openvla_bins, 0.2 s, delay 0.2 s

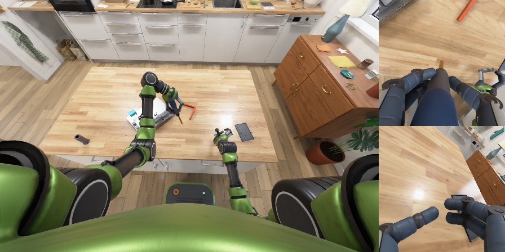R 250 35 899, 44 -47 77, 77 -25 -59, 8, tips 0 -13 129, 12 12 131, -12 12 131. L -80 -98 790, 25 67 70, 96 -27 -9, 18, tips 0 17 144, 12 -18 146, -12 -20 146. Base. Camera 876, 0 -50 -87

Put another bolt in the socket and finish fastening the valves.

150 126 131 116 123 174 15 128 128 128 128 128 128 128 128 128 95 123 130 132 111 118 8 128 128 128 128 128 128 128 128 128 128 128 128
